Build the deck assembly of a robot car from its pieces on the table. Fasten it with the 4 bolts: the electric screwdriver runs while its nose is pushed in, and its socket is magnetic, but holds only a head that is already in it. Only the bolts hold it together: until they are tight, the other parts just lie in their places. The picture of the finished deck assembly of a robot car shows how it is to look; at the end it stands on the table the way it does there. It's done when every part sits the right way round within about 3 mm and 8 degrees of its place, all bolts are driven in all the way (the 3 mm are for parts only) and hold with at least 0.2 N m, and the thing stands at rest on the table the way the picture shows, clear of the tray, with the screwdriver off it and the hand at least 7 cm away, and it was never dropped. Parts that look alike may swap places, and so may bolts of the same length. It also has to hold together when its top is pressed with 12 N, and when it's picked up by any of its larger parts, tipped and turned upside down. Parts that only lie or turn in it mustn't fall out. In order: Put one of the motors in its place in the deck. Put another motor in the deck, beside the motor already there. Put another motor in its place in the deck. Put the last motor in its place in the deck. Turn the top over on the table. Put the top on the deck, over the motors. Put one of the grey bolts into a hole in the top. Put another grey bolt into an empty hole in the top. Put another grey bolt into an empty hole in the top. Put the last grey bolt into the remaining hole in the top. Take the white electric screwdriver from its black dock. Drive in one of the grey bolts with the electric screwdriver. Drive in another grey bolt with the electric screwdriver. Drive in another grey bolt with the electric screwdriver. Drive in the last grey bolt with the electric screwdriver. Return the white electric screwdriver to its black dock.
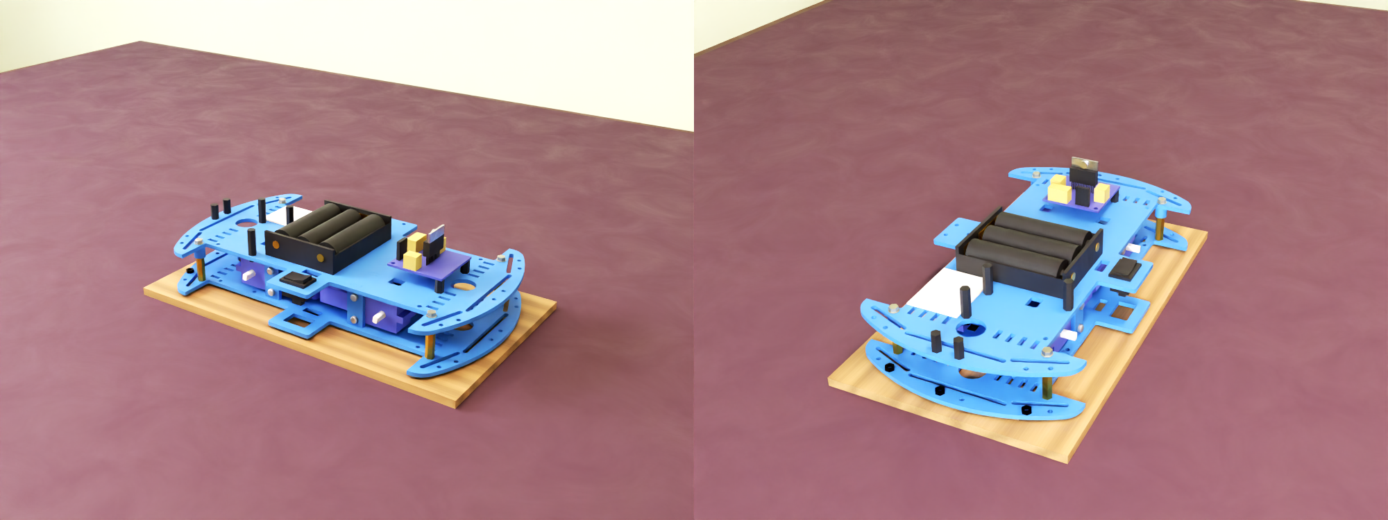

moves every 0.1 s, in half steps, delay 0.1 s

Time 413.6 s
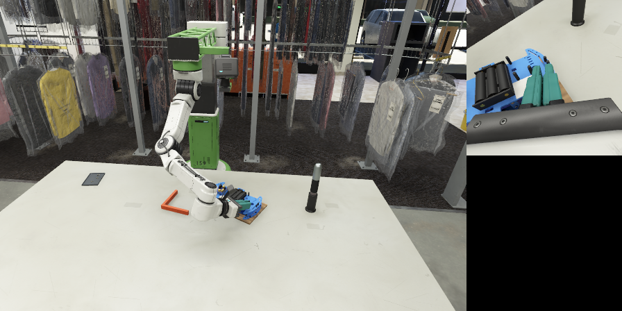C527 R522685496575534556560500420006e435639533

R500506500
hold
R499504502
hold
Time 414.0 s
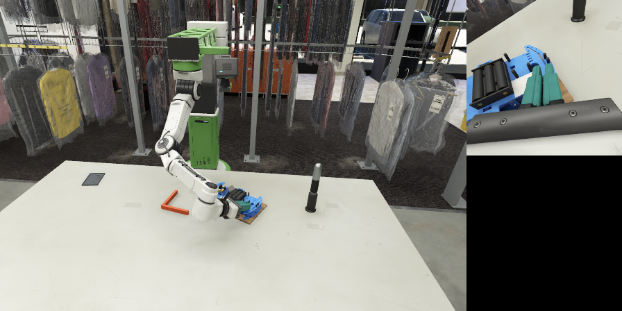C527 R522686496575535556560500420006e435640533

R500502500
R500500500501500498500
R500500500501500496500
R500502500504500495500
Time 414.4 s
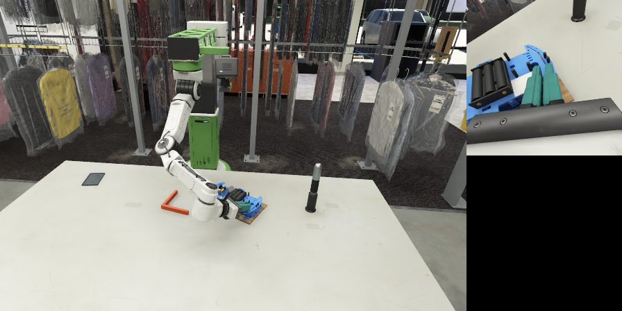C527 R522686496575534556560500420006e436640534

R500502500507500492500
R500500500510500486500
R498498499513500483500
R496498499514500481500
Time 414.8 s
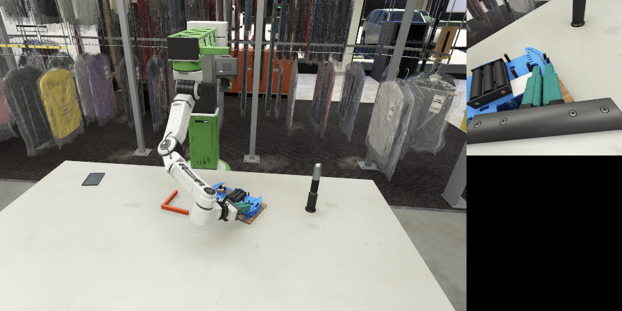C527 R522686496578523558560500420006e441641534

R497500497512500483500
R497500497511500485500
R498498499507500490500
R500498500504500495500
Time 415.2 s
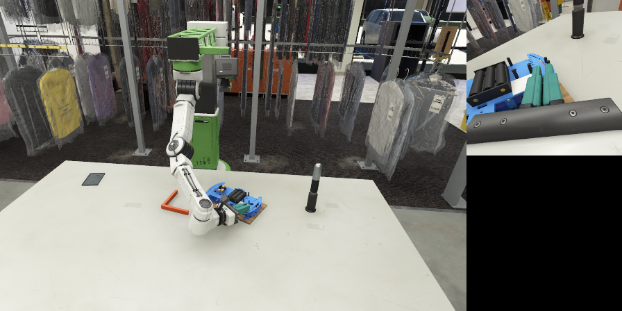C527 R521686495580510559560500420006e451640532

hold
hold
hold
hold
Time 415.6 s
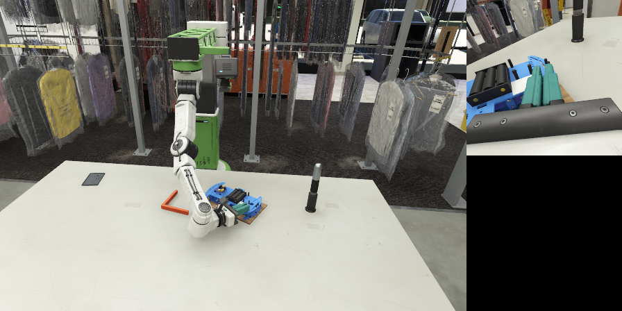C527 R521686495580508559560500420006e452639532

hold
R501500502
hold
R500500500500500500514
R500500500500500500508
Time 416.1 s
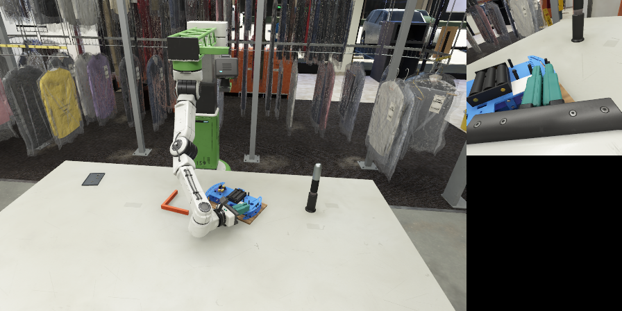C527 R521686496580509559560500420006e452639532

hold
hold
hold
hold
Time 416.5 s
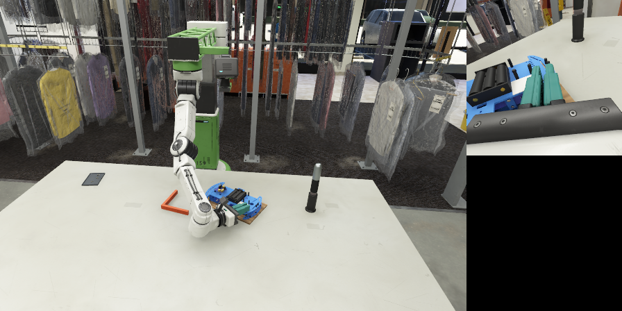C527 R521686496580509560560500420014e452639532

hold
R498498499
R496496499500500500507
R493490496
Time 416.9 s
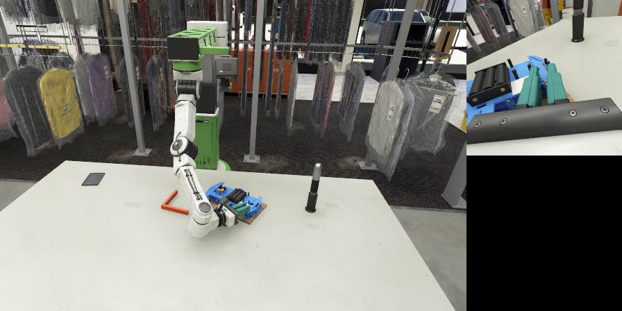C527 R521686495580509560560500420014e452639532

R488486490500500500518
R486480490
R486478490
R486480492
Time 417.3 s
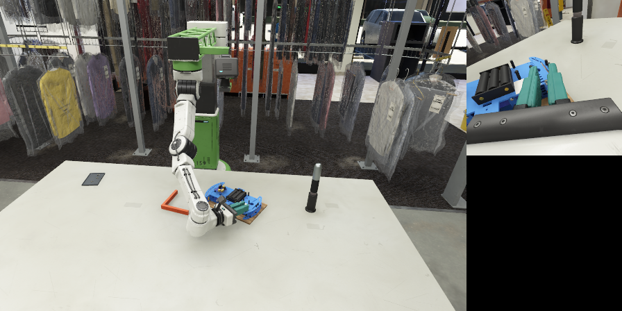C527 R519683494580509560560500420025e449638532

R490484493
R493492496
hold
hold
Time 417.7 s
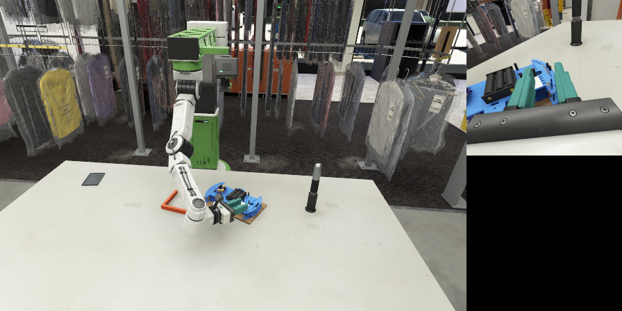C527 R517681492580509559560500420032e448638531

hold
hold
hold
R500498500
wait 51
B498496500
B494488500
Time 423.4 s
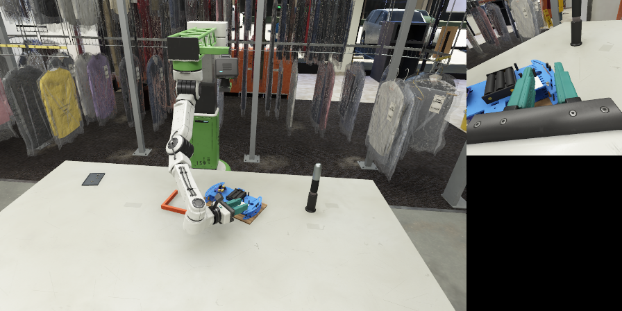C527 R516681492580509560560500420032e447637532

B489481500
B485475499
B482468499
B479462500
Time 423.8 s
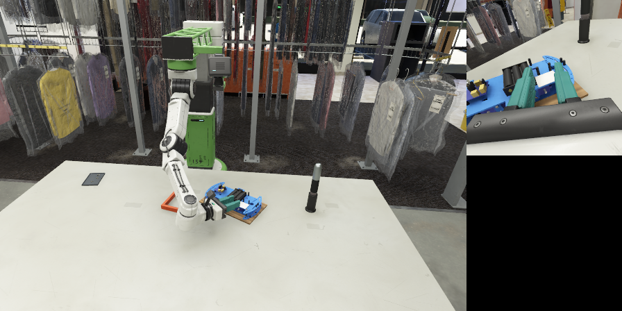C527 R505680500580509559560500420032e436637539

B476458500
B474454499
B473451499
B473450499
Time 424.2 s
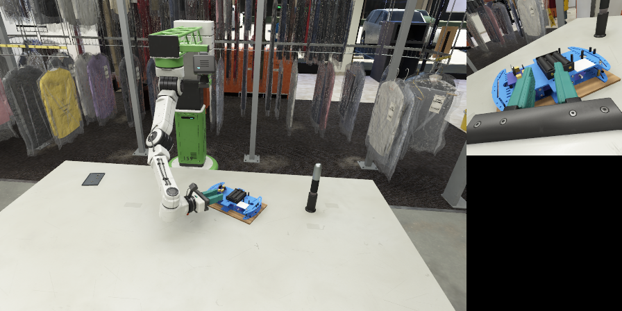C527 R486680512580509559559500420032e417637551

B473451499
B473452499
B474454499
B477458499
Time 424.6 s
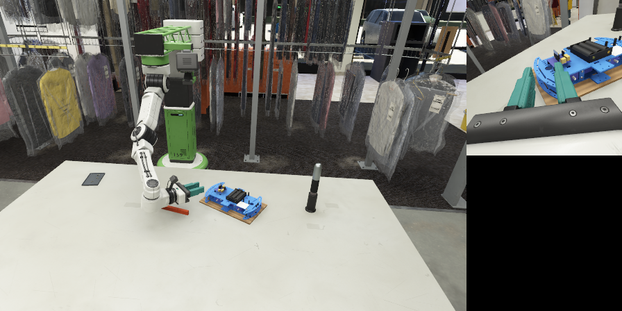C527 R465680526580509559559500419032e396638565

B480463500
B482469500
B486476499
B490483499
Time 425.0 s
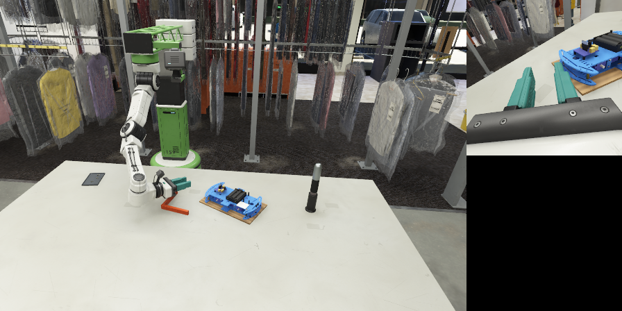C527 R452680534580509559559500419032e383638574

B495490500
hold
hold
hold
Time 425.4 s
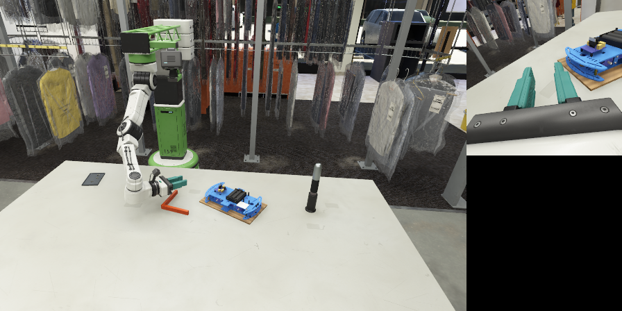C527 R449680536580509559559500419032e381638575

hold
hold
hold
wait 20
R496500501498500501500
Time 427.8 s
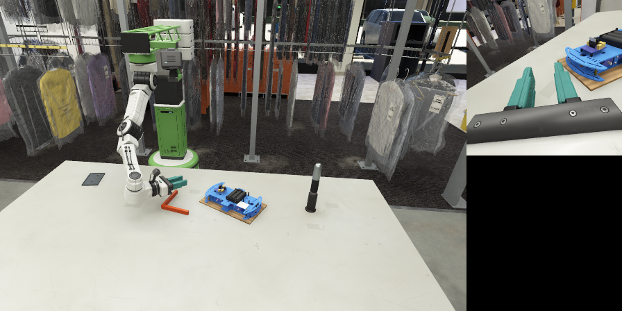C527 R449680536580509559559500419032e381637575

R488502505493498502500
R475504507485496502500
R461504511479496502500
R447506517470492503496
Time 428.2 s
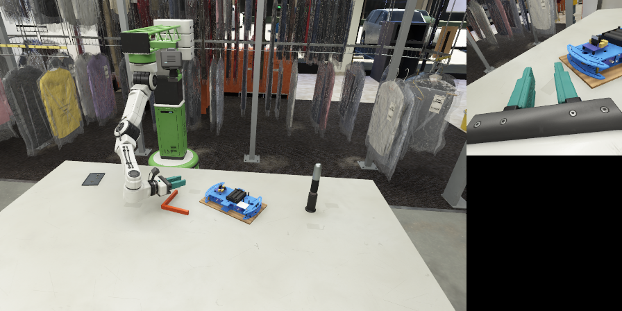C527 R446681537579514560561494421032e371640577

R432508523460488507500
R422508524454484507491e405502530
R406510528450478508500
R397512529447472509500
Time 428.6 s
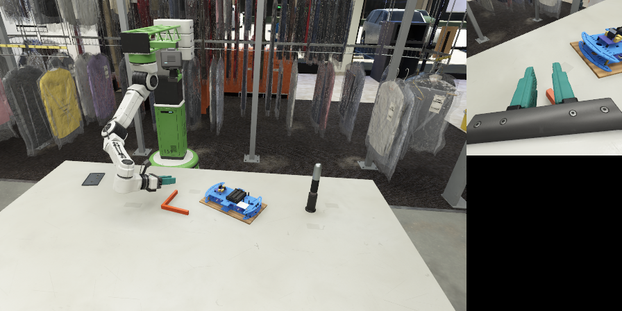C527 R431683541572535559568474432023e351642584

R394512531447468511500
R394512531448464511494e424486537
R393512530452460513500
R391510527456458514500e433478534
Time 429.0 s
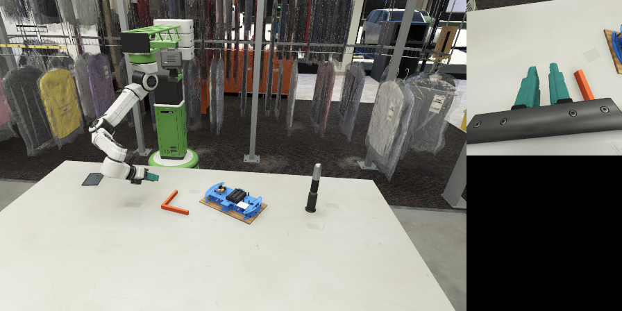C527 R408686548555563555584459464017e334640593

R391506527458454514500e429458528
R391506529462452514495e431450529
R393504528466450515500e437444529
R394504526469448518500e442436526
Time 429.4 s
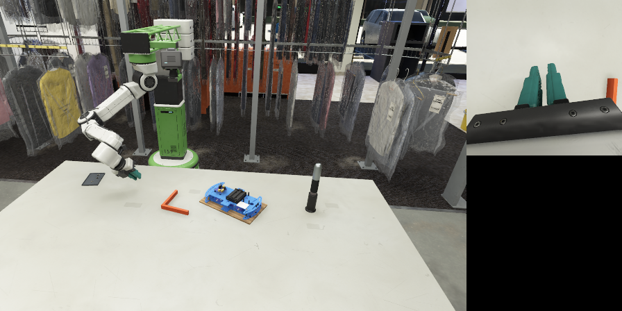C527 R384688554531583547592462506012e319631600

R391502527473446519500
R391504529479444521500e452456535
R393502528483444522500
R396502527485448523500
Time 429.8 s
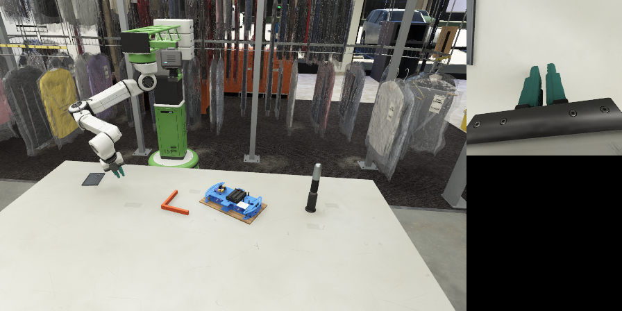C527 R361689560501593537585480548012e309620607

R405506523489452522500
R421512520494458519500
R437514516497466518500e483476520
R450514514498474514500
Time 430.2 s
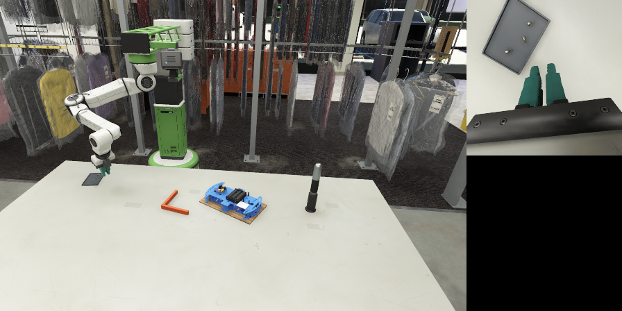C527 R342691564477594526566495575012e303615614

R464514510499482510500
R477516508500490506500
R491514503
R500510500
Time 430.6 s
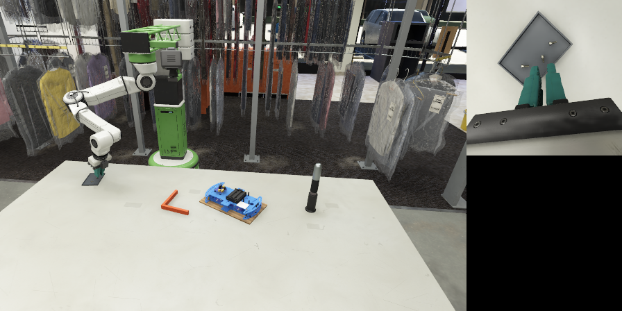C527 R335694566468592522557500582012e302614616

hold
hold
R500500500
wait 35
R498500501500498500500
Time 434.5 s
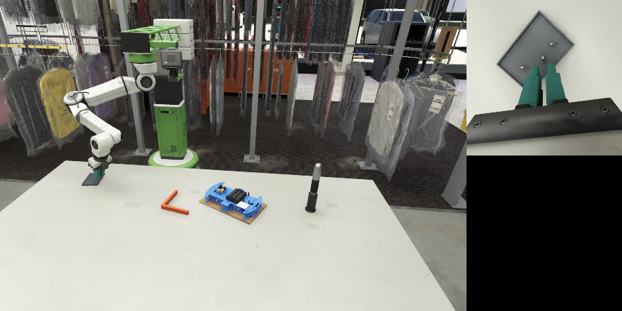C527 R335695566468592522557500582012e302615616

R494502505
R486504510
R483504516
R478506516
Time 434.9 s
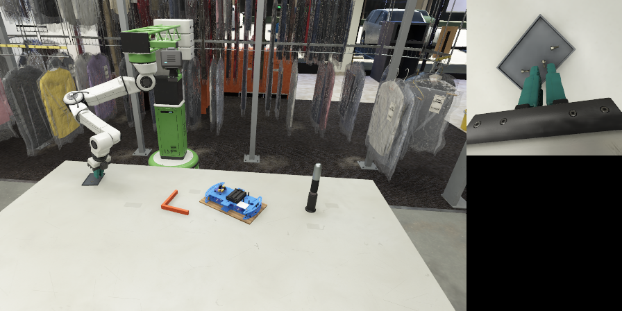C527 R332696568468592522556500583012e301615618

R478508516500498500500
R483508514
R488508511
R493510504
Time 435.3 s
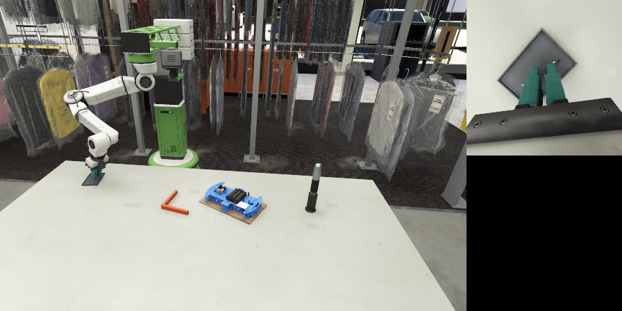C527 R329698571467592522555500583012e299615622

R496510501
R499508502
hold
hold
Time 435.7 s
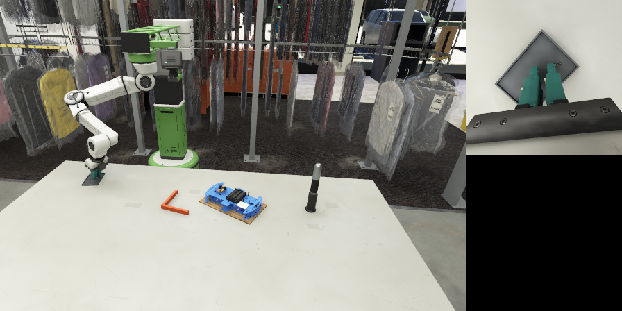C527 R329699571467592522555500583012e299616622

R500502500500500500488
hold
hold
hold
hold
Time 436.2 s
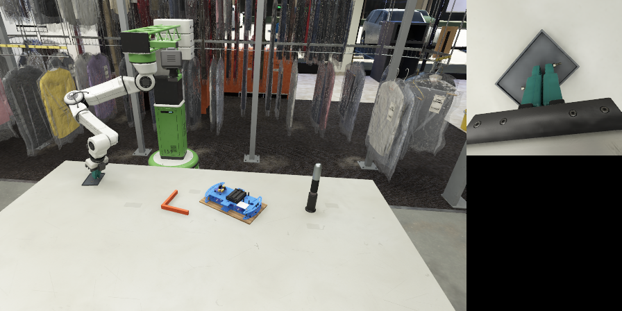C527 R329699571467592522555500583006e299616622

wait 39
R499500502
R499494502
R500488500
R506480495498504499500
R516478490496508499500
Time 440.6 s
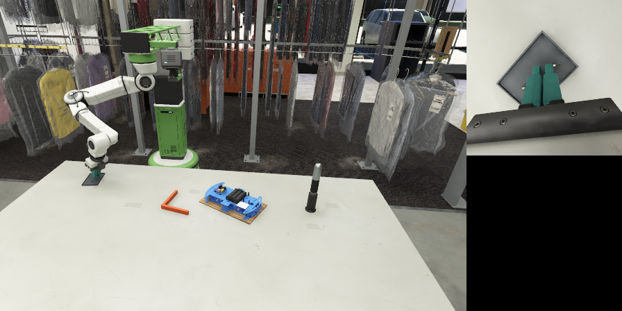C527 R329697571468592522556500583006e299615623

R527476481492514498500
R537476474490520497500e508500480
R553474464487530496500
R566476455483538495500
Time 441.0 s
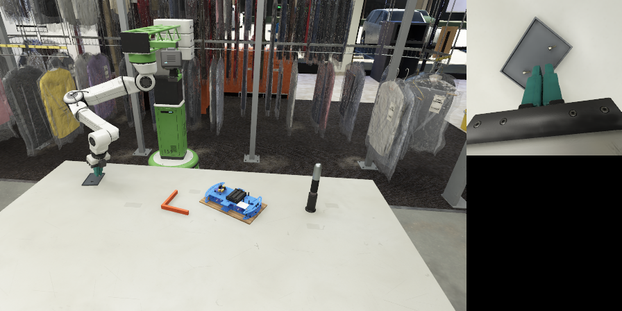C527 R337692565473594519568505573006e301616619

R578484451481544492500
R587490447482548490500
R594494447485550489500e536534457
R595494449486552485500
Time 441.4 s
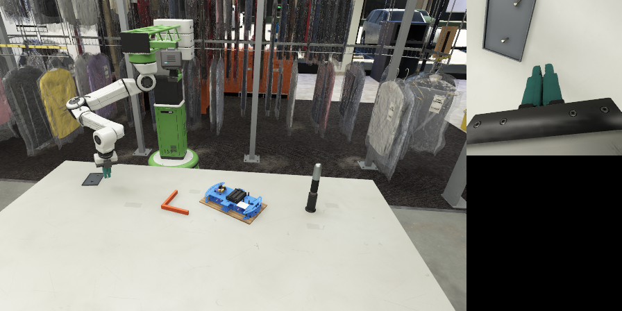C527 R355689554485598515589507544006e308623610

R597492450488552484500
R599492451491552483500
R602492454493550481500e547532462
R601492458496550480500
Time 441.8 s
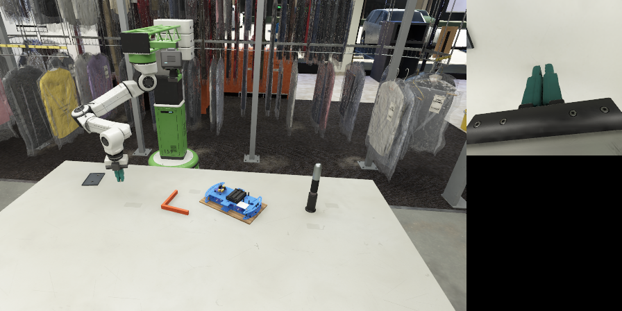C527 R377688544502599511600497507006e318630602

R603492458500550479500
R604494461503550476500e552532468
R605494463506548475500
R605492465508548473500
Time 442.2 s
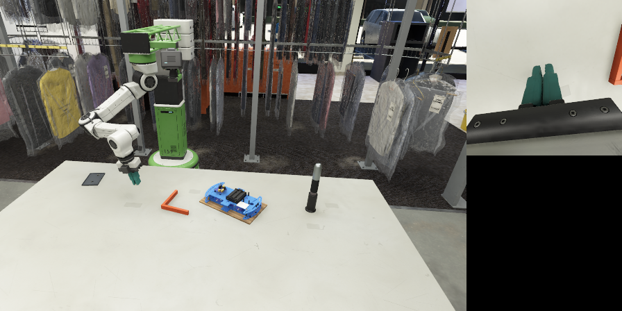C527 R402686535525596509592479466006e329637595

R608490468513548472500e555528479
R607490472516546469500
R610490475518544468500
R610488475522542469500e555526485
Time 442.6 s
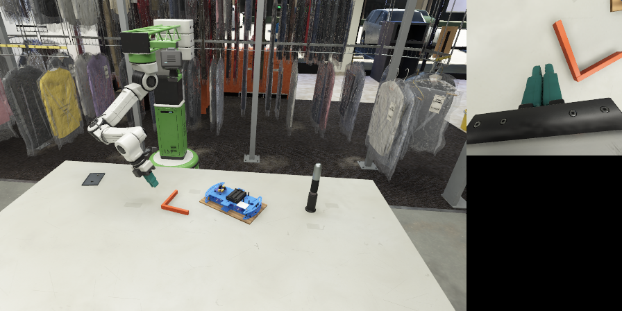C527 R422684529545589509572469438006e341644590

R609486479524540468500
R608488481528540464500
R612490484530538463500e558528495
R612490484533534462500
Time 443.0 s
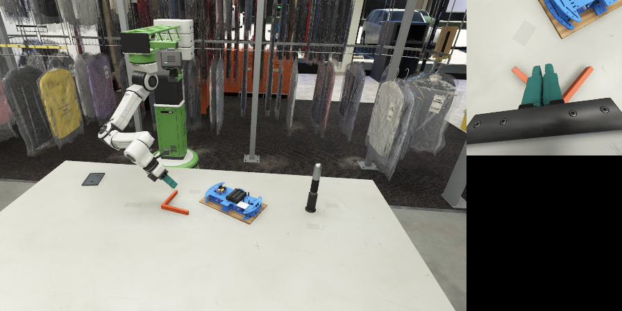C527 R446682525568573510543471415006e354649588

R610486488535530461500
R605488490537526461500
R593492491534522462500e556518500
R578500492529518465500
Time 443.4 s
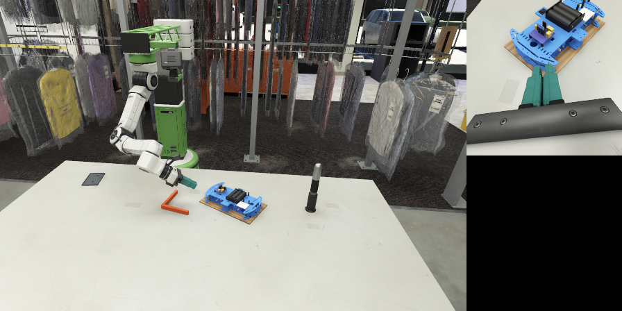C527 R470680523588546511518490402006e368653587

R561504498522512469500
R547508502516508474500
R529512501511504478500
R516514501507502485500
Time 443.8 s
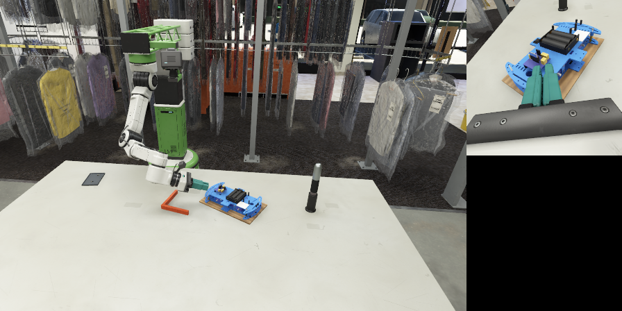C527 R479682523595529511512499401006e376656589

R508512500503502490500
R504506499
R502504501501500498500
hold
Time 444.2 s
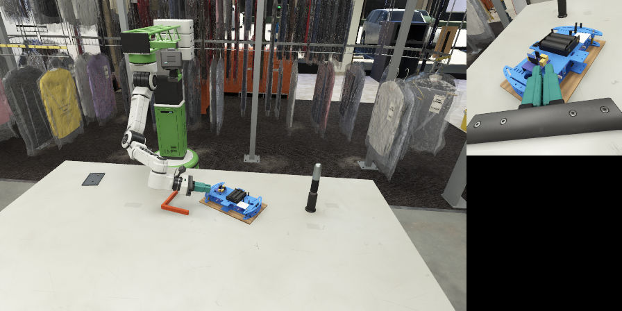C527 R480684523596525511511500401006e378657589

hold
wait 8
R500500500
R500504500499500504500
R501506498498500506500
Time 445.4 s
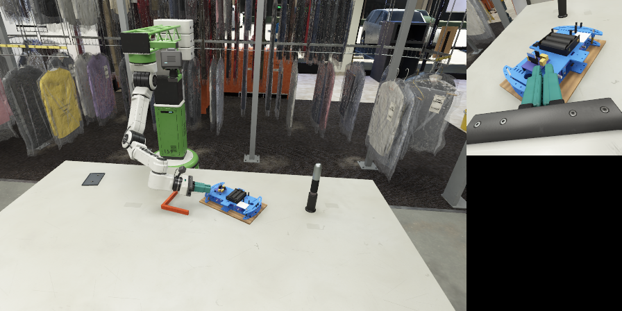C527 R480684523596526511511500401006e378657589

R500506500498500506500
R500508500
R500506500
hold
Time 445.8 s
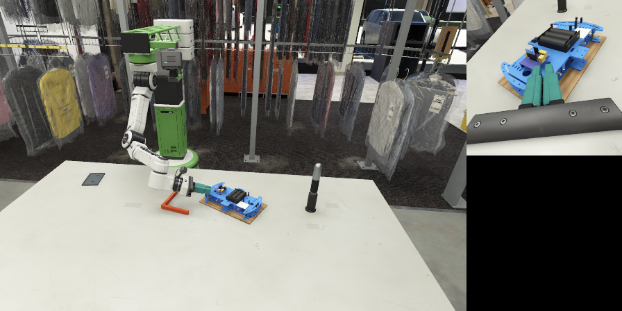C527 R480686523595528511511500401006e378657589

R500502500
R500502500501500498500
hold
R502500501501500496500
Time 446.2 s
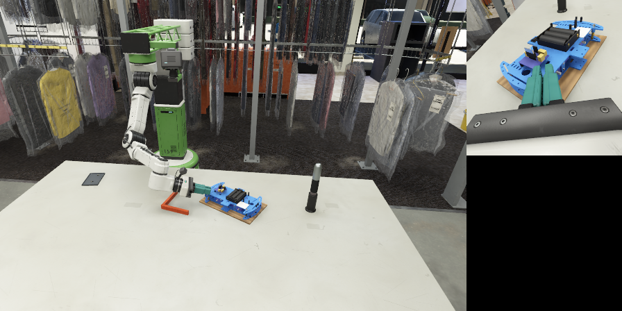C527 R480686523596527511511500401006e379657589

R500500500500500492500
R500500500501500490500
R498500501501500484500
R498502501502500480500
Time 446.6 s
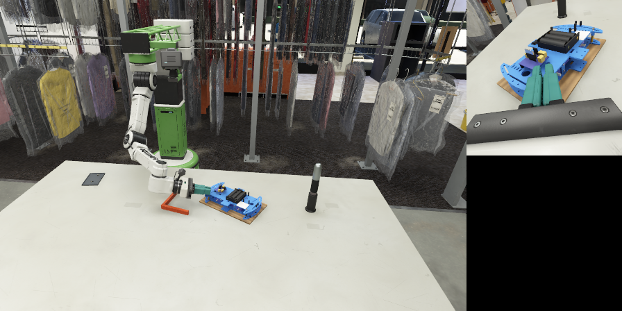C527 R480686523598519511511500401006e380658590

R498500499501500482500
R498500499502500486500
hold
hold
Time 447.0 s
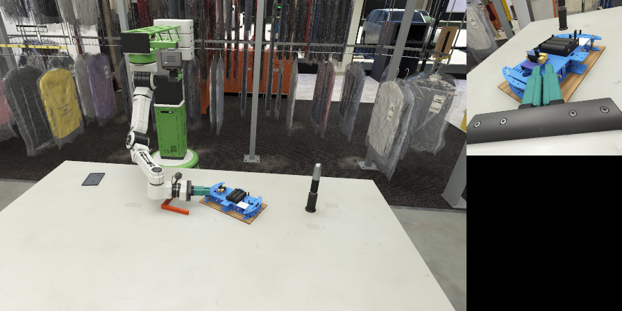C527 R480686523599508511511500401006e383658590

hold
hold
hold
hold
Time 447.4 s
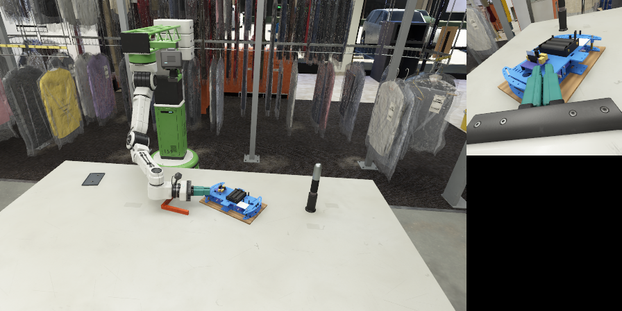C527 R480686523599509511511500401006e383658590

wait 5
R500500500500500500514
R500500500500500500508
hold
hold
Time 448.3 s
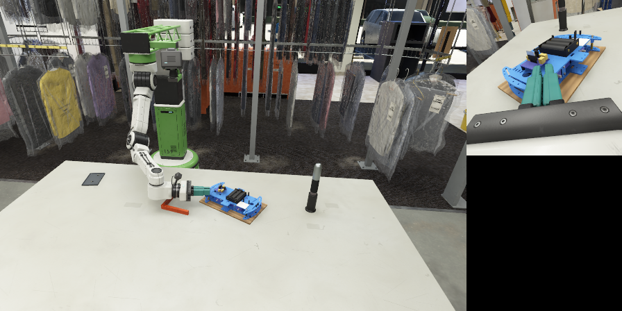C527 R480687523599509511511500401009e383658590

R500500500
hold
R498498499
R496496499
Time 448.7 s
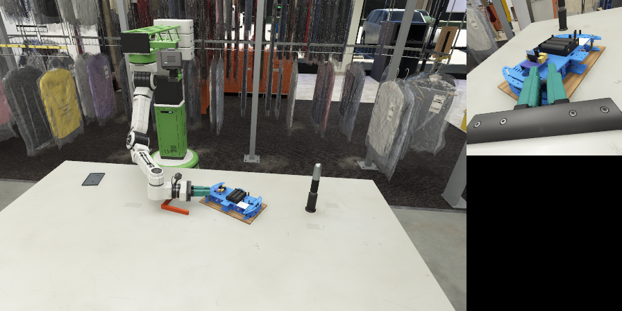C527 R479687523599509511511500401014e383658590

R494490500500500500507
R489484501
R483482501500500500518
R479480500e477498501
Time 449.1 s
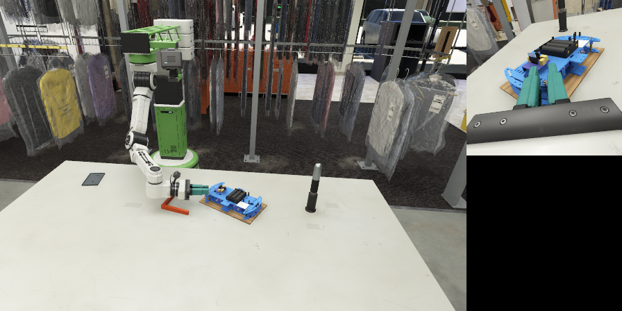C527 R477684523599509511511500401025e380659591

R484480499
R486484498
R492490500
hold
